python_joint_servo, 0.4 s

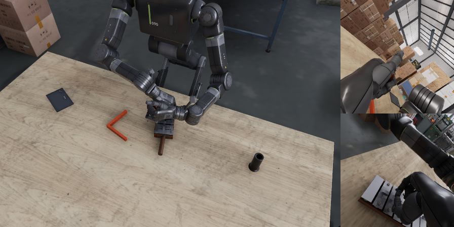R joints 56 1 -69 80 73 -71 -40, 375 159 56, 0 0 -100, -28 96 0, 0, tips 17 39 106, 20 50 107, 6 44 65, -10 43 57, -22 41 52. L joints 20 25 -12 88 124 -56 6, 484 108 218, -25 -95 18, -97 23 -11, 0, tips 69 -94 79, 22 -33 69, 5 -29 61, -12 -28 58, -29 -50 72. Torso joints 283. Base. Camera 1167 517 1083, -58 -25 -77, -40 91 1
right.servo_j([0.984, 0.024, -1.205, 1.398, 1.282, -1.231, -0.703])
right.gripper.move(0.000)
right.move_thumb(0.017, 0.039, 0.106)
right.move_index(0.020, 0.050, 0.107)
right.move_middle(0.006, 0.044, 0.065)
right.move_ring(-0.010, 0.043, 0.057)
right.move_little(-0.022, 0.041, 0.052)
left.servo_j([0.356, 0.428, -0.204, 1.531, 2.171, -0.976, 0.104])
left.gripper.move(0.000)
left.move_thumb(0.069, -0.094, 0.079)
left.move_index(0.022, -0.033, 0.069)
left.move_middle(0.005, -0.029, 0.061)
left.move_ring(-0.012, -0.028, 0.058)
left.move_little(-0.029, -0.050, 0.072)
torso.move(0.283)
base.move(0.000, 0.000, 0.000)

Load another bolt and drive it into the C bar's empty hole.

right.move_thumb(0.018, 0.042, 0.104)
right.move_index(0.021, 0.047, 0.105)
right.move_middle(0.006, 0.045, 0.065)
right.move_ring(-0.010, 0.042, 0.057)
right.move_little(-0.021, 0.040, 0.053)
left.servo_j([0.362, 0.425, -0.210, 1.527, 2.164, -0.971, 0.107])
left.move_thumb(0.064, -0.096, 0.080)
left.move_index(0.022, -0.035, 0.064)
left.move_middle(0.005, -0.033, 0.058)
left.move_ring(-0.012, -0.030, 0.054)
